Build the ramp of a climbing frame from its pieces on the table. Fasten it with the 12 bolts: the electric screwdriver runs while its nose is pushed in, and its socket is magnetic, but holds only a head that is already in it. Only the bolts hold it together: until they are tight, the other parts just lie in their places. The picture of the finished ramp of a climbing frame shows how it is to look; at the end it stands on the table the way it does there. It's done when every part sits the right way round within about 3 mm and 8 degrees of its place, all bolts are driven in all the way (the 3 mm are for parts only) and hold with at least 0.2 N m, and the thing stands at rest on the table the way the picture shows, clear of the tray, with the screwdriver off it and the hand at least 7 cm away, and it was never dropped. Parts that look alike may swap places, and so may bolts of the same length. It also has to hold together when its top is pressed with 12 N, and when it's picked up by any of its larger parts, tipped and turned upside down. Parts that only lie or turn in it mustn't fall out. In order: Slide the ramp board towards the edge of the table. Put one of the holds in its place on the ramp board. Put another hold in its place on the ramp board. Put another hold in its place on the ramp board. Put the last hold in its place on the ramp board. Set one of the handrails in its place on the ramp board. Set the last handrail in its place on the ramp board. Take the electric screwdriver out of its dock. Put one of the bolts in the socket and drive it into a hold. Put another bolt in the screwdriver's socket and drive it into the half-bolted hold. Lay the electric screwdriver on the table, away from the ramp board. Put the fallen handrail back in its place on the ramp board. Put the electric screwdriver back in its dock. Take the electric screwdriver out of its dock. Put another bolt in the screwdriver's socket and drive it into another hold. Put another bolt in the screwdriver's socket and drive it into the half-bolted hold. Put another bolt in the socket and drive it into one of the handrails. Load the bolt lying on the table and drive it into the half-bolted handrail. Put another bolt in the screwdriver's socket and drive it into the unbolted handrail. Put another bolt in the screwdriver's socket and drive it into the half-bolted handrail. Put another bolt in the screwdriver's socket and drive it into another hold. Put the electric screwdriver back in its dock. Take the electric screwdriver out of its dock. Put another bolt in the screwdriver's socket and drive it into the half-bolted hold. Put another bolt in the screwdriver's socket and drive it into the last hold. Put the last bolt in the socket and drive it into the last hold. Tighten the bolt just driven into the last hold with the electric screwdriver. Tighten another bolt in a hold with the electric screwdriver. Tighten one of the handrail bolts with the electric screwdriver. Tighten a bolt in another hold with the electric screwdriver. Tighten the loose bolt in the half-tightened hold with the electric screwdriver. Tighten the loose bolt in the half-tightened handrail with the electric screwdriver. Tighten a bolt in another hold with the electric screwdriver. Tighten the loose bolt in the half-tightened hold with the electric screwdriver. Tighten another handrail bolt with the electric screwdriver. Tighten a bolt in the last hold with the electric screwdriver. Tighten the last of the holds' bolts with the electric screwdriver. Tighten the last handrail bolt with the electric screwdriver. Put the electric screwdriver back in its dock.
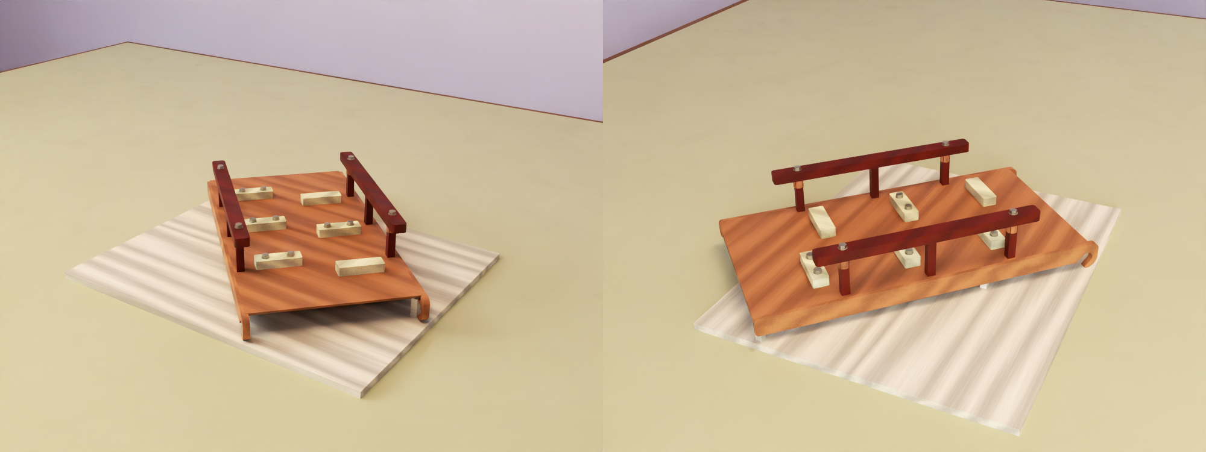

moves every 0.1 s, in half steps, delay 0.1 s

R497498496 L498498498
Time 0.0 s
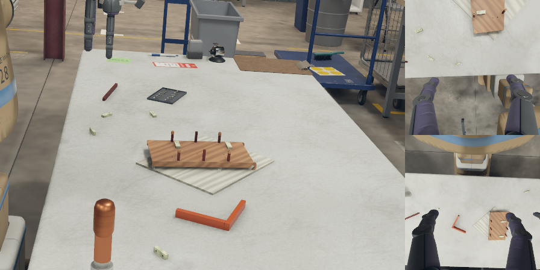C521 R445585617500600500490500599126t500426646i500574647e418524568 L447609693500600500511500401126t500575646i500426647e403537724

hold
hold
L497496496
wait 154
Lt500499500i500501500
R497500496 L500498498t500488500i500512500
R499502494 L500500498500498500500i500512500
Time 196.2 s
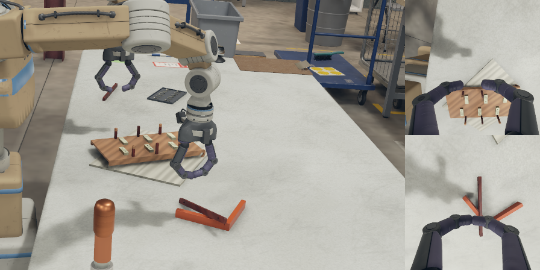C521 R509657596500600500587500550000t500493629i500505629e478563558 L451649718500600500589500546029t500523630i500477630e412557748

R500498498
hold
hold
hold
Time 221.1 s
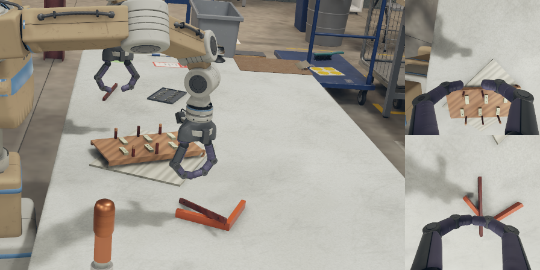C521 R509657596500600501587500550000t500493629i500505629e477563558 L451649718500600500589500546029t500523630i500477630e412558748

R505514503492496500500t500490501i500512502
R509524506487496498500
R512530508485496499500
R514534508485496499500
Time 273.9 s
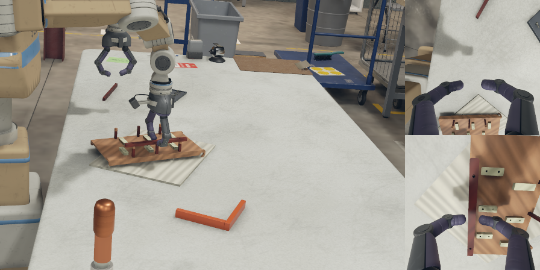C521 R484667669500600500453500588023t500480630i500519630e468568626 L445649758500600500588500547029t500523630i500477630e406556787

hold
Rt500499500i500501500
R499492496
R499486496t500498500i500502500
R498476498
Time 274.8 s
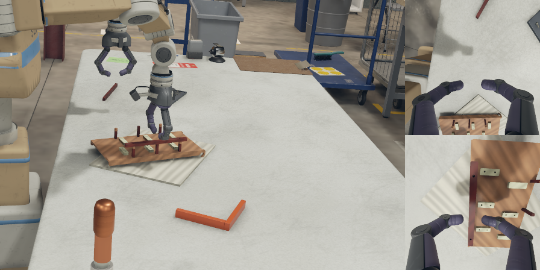C521 R484662669500600500453500588030t500477630i500523630e468564625 L445649758500600500588500547029t500523630i500477630e406556787

R497482496
hold
hold
hold
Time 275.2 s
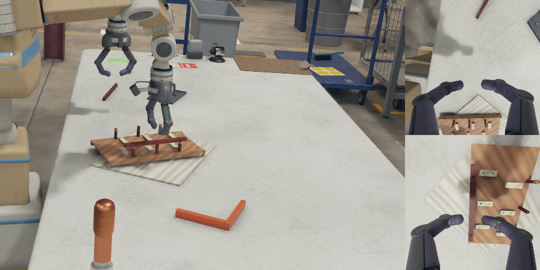C521 R484659669500600500453500588030t500477630i500523630e468562624 L445649758500600500588500547029t500523630i500477630e406556787

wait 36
Rt500503500i500498500
R498502498i500497499
R498508498t500504499i500494498
R497518496500502500500t500505498i500493497
R499526496
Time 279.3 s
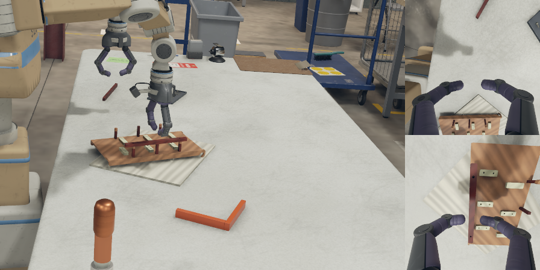C521 R484660669500600500453500588022t500480629i500519629e468563624 L445649758500600500588500547029t500523630i500477630e406556787

R497530496t500498501i500502502
R497528496
R497520496
R499512496
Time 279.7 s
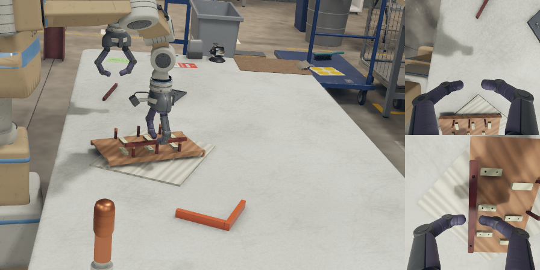C521 R484666669499600500454500589021t500480629i500518630e468567625 L445649758500600500588500547029t500523630i500477630e406556787

R500506498
hold
hold
R497496496t500503500i500498500
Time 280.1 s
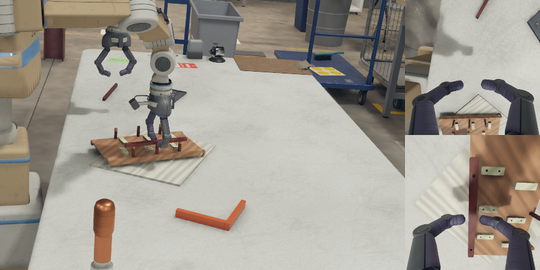C521 R484668669500600500454500589024t500479630i500520631e468569626 L445649758500600500588500547029t500523630i500477630e406556787

Rt500502500i500498499
Rt500504499i500495498
Rt500505498i500492497
hold
Rt500503499i500495498
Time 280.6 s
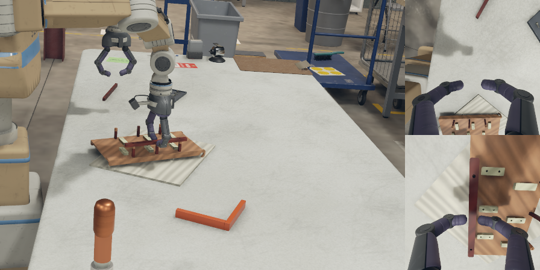C521 R484668669500600500454500589015t500484629i500515629e468569625 L445649758500600500588500547029t500523630i500477630e406556787

Rt500503499i500496499
Rt500503499
Rt500504499i500496499
Ri500495498
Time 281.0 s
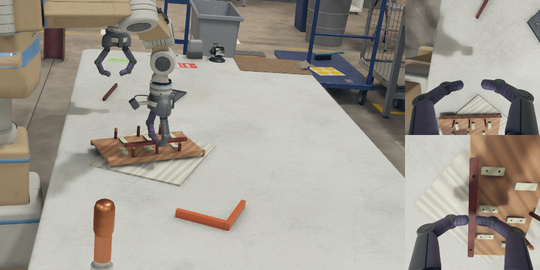C521 R484668669500600500454500589009t500486628i500512628e468569625 L445649758500600500588500547029t500523630i500477630e406556787

Rt500504499
Ri500495498
hold
Rt500503499
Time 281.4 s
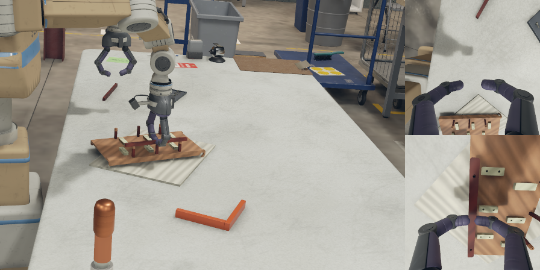C521 R484668669500600500454500589006t500488628i500511629e468569625 L445649758500600500588500547029t500523630i500477630e406556787

Ri500494498
hold
R497494496
R497490496t500504499
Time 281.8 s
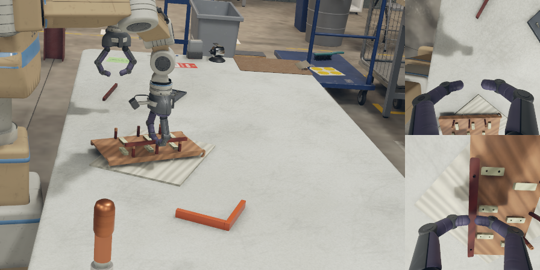C521 R484668669500600500454500589006t500488628i500511629e468569625 L445649758500600500588500547029t500523630i500477630e406556787

R498486498i500494497
R498484498i500493496
R497484496
R497488496
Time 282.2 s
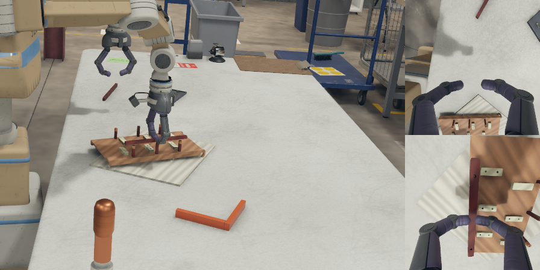C521 R484666669500600500454500589005t500489629i500511630e468567625 L445649758500600500588500547029t500523630i500477630e406556787

hold
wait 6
Rt500503499
R500496498
R502496500
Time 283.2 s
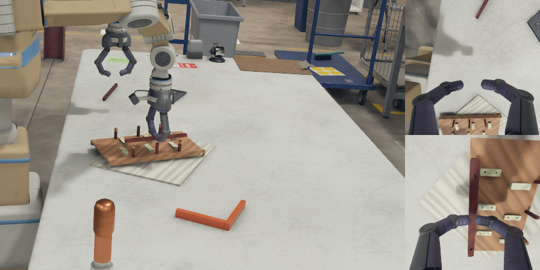C521 R484665669500600500454500589005t500489629i500511630e468567625 L445649758500600500588500547029t500523630i500477630e406556787

R504494499i500492495
R502496500t500504499
R502496500
hold
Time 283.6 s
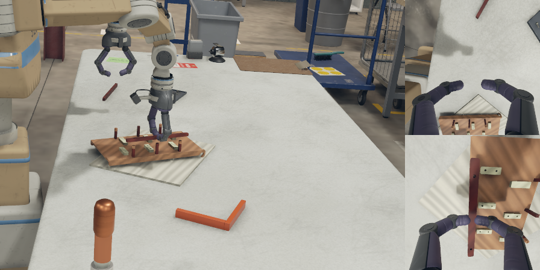C521 R485664670500600500454500589005t500489629i500511630e468566625 L445649758500600500588500547029t500523630i500477630e406556787

hold
hold
hold
hold
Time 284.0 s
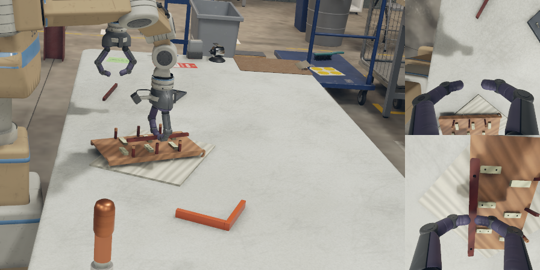C521 R485664670500600500454500589005t500489630i500511630e467567626 L445649758500600500588500547029t500523630i500477630e406556787

hold
hold
hold
hold
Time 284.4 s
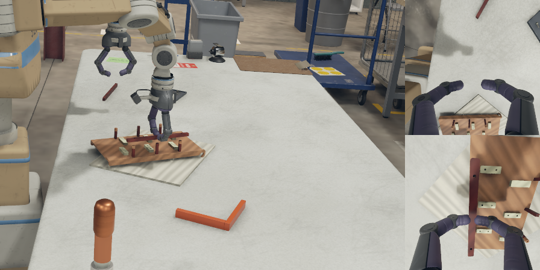C521 R485664670500600500454500589005t500489630i500511630e467567625 L445649758500600500588500547029t500523630i500477630e406556787

hold
Ri500493496
hold
hold
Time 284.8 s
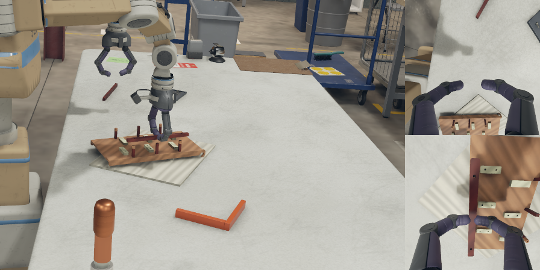C521 R485664670500600500454500589005t500489630i500510629e467567625 L445649758500600500588500547029t500523630i500477630e406556787

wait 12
R497500496
R495504497
R495510495
R495512495500498500500i500493497
R497510494
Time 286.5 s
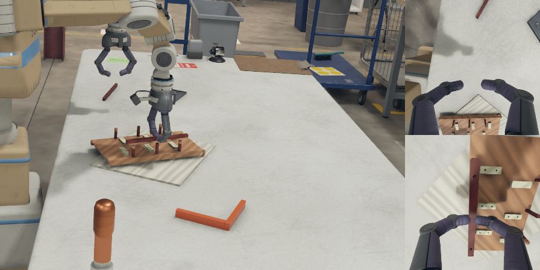C521 R485665670500600500454500589005t500489630i500510629e468567625 L445649758500600500588500547029t500523630i500477630e406556787

R497506496t500504497
hold
hold
Rt500504498
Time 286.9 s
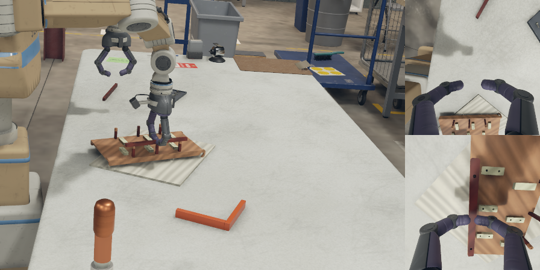C521 R484667669500600500453500588005t500489629i500510630e468569626 L445649758500600500588500547029t500523630i500477630e406556787

hold
hold
Ri500493496
hold
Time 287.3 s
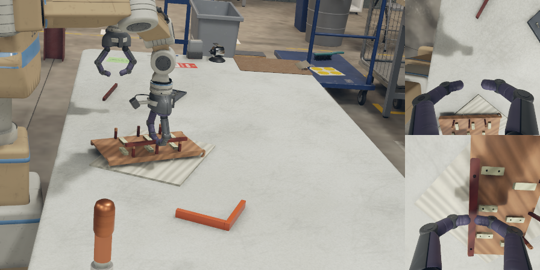C521 R484667669500600500453500588005t500489629i500510630e468569626 L445649758500600500588500547029t500523630i500477630e406556787

hold
hold
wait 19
Rt500502499i500497498
Rt500499500i500500501
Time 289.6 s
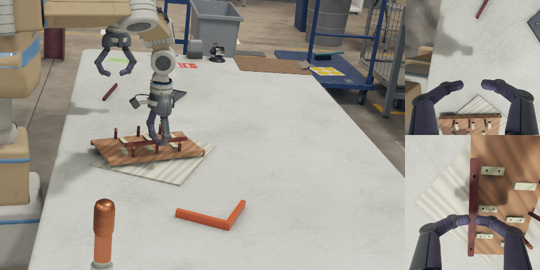C521 R484667669500600500453500588005t500489629i500510630e468569626 L445649758500600500588500547029t500523630i500477630e406556787

Rt500498500i500502500
Rt500500499i500499500
Rt500499500i500502500
Rt500497500i500503500
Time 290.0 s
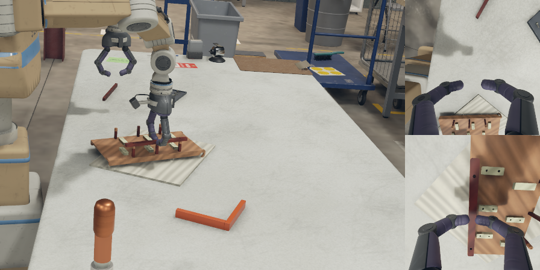C521 R484667669500600500453500588008t500487630i500512630e468569626 L445649758500600500588500547029t500523630i500477630e406556787

Ri500504499
Ri500502500
Rt500499500i500501500
Rt500499500i500501501
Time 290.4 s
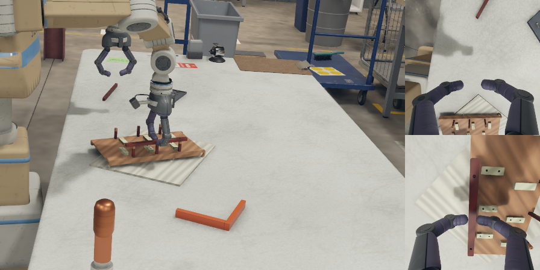C521 R484667669500600500453500588014t500484630i500515630e468569626 L445649758500600500588500547029t500523630i500477630e406556787

Rt500497500i500503500
hold
Ri500503500
hold
Rt500497500i500503500
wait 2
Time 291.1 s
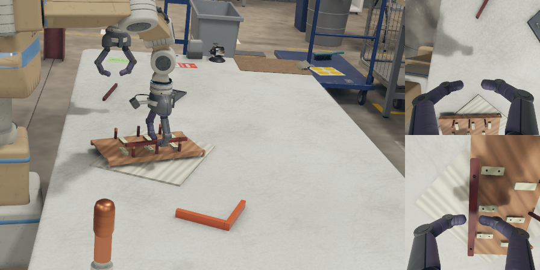C521 R484667669500600500453500588022t500481630i500519630e468569626 L445649758500600500588500547029t500523630i500477630e406556787

hold
R497494496t500499500i500502500
R497488496i500501500
R499482496t500498500i500502500
R500474498
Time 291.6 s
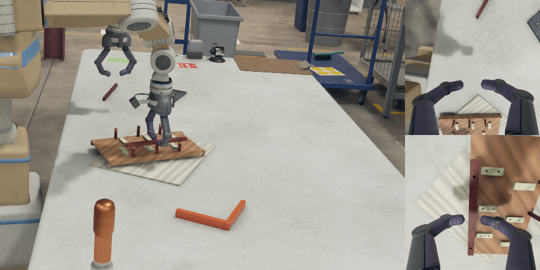C521 R484667669500600500453500588027t500478630i500522630e468568625 L445649758500600500588500547029t500523630i500477630e406556787

R498468498
R498466498
R498472498
R500480498
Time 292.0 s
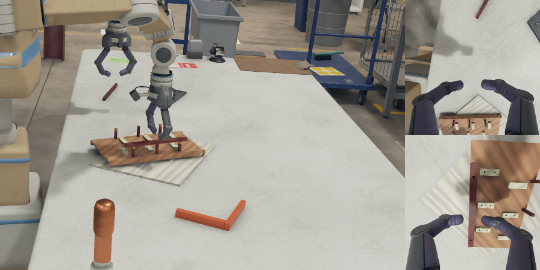C521 R484662669500600500453500588030t500477630i500523630e468565624 L445649758500600500588500547029t500523630i500477630e406556787

R497488496
hold
hold
hold
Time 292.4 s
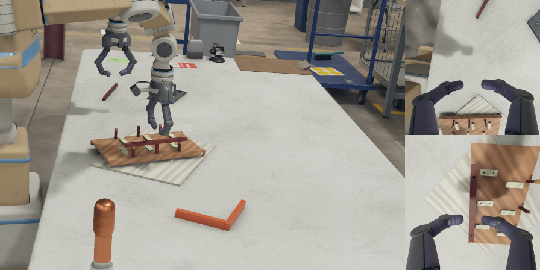C521 R484659669500600500453500588030t500477630i500523630e468563624 L445649758500600500588500547029t500523630i500477630e406556787

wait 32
Rt500503500i500497500
R498502498i500497499
R498510498t500505499i500494498
R498520498t500505498i500493497e496510511
R497526496500502500500
R497528494t500498501i500503502
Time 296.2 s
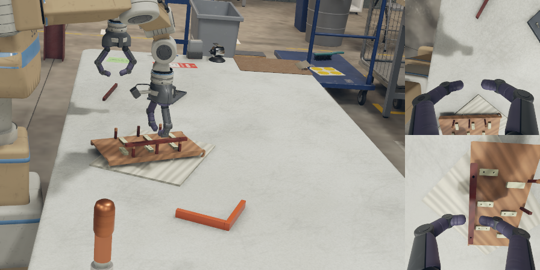C521 R484661670499600500453500588019t500482629i500517628e468564625 L445649758500600500588500547029t500523630i500477630e406556787

R497526496
R497520496t500497502
R498512498
hold
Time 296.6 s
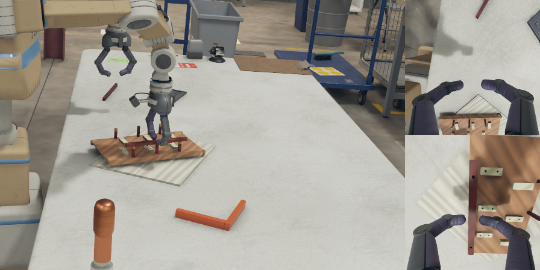C521 R484667669499600500454500589023t500480630i500519630e467568626 L445649758500600500588500547029t500523630i500477630e406556787

hold
Rt500504500i500496500
Rt500503499i500497499
R499498496t500504498i500494498
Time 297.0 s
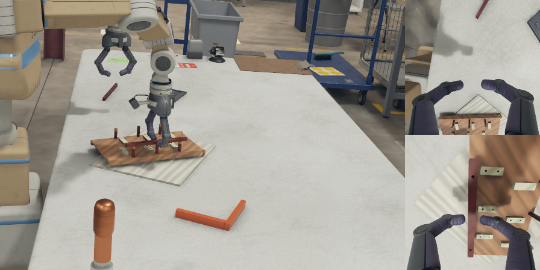C521 R484668670499600500454500589023t500480630i500520630e467568626 L445649758500600500588500547029t500523630i500477630e406556787

Rt500505498i500493497
hold
Rt500503499
Rt500503499i500496499
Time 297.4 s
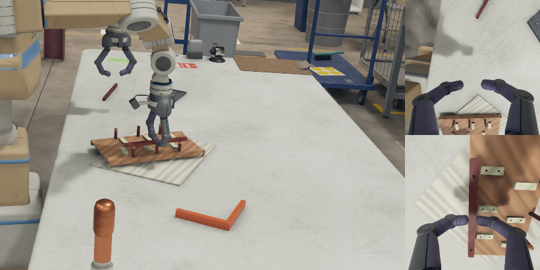C521 R484668669499600500454500589010t500486628i500513628e467568626 L445649758500600500588500547029t500523630i500477630e406556787

Rt500503499
Rt500503499i500496499
Rt500504499i500495498
hold
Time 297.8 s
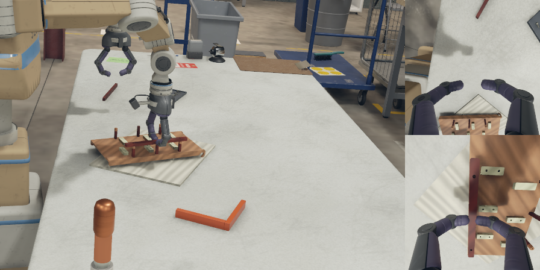C521 R484668669499600500454500589009t500487628i500512628e467568626 L445649758500600500588500547029t500523630i500477630e406556787

hold
Ri500495498
hold
Rt500503499
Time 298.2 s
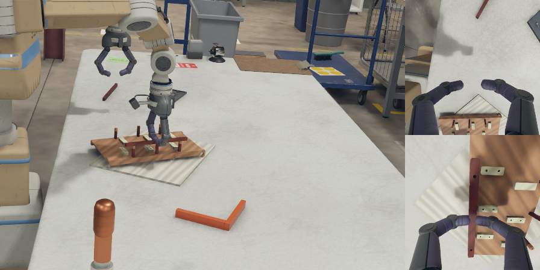C521 R484668669499600500454500589006t500489628i500511628e467568626 L445649758500600500588500547029t500523630i500477630e406556787

R497496496
R497492496
R499488496i500494498
R499484496i500494497
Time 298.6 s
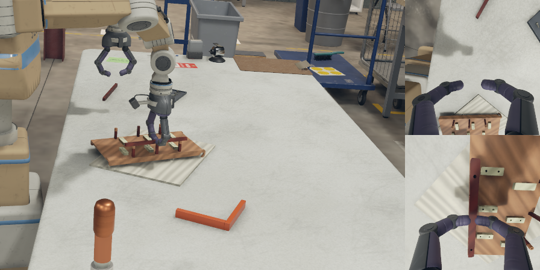C521 R484668669499600500454500589006t500489628i500511629e467568626 L445649758500600500588500547029t500523630i500477630e406557787

R497484496
R496486499t500503500i500494497
R498490498
Ri500493497
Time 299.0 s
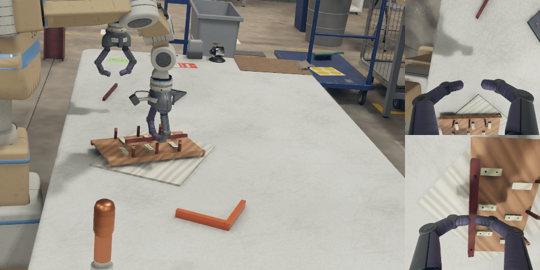C521 R484665669500600500454500589006t500489628i500511629e468566625 L445649758500600500588500547029t500523630i500477630e406556787

Rt500504498i500493496
hold
Ri500492496
Rt500504499
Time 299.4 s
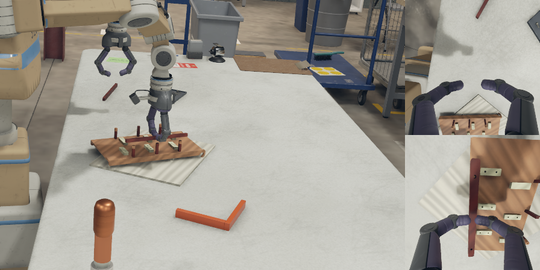C521 R484664669499600500454500589005t500490629i500511630e468566625 L445649758500600500588500547029t500523630i500477630e406556787

hold
hold
Ri500492495
R498496498
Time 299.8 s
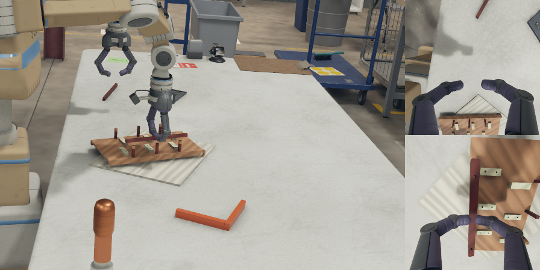C521 R484664669499600500454500589005t500490630i500511630e468566625 L445649758500600500588500547029t500523630i500477630e406556787

R500494498
R502494500
hold
R500496498
hold
